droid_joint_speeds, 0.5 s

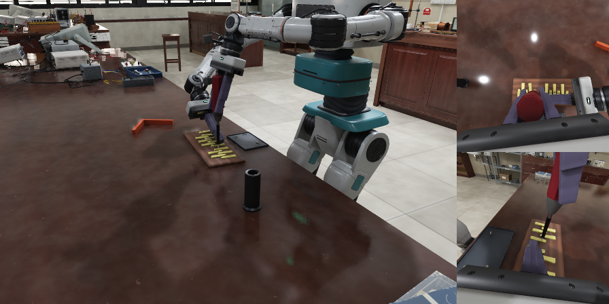R joints 63 32 -89 72 -50 47 -83, 502 2 34, -4 82 -58, 100 5 0, 0. L joints 89 18 -90 92 -109 86 -100, 535 39 162, 32 2 -95, 9 -100 0, 33. Torso joints 346. Base. Camera 973 1037 489, -40 -82 -40, -90 44 0

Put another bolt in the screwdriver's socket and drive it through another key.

[0.00, 0.00, 0.00, 0.00, 0.00, 0.00, 0.00, 1.00, -0.01, -0.01, -0.01, -0.01, -0.02, -0.01, 0.00, 1.00, 0.000, 0.000, 0.000, 0.000]
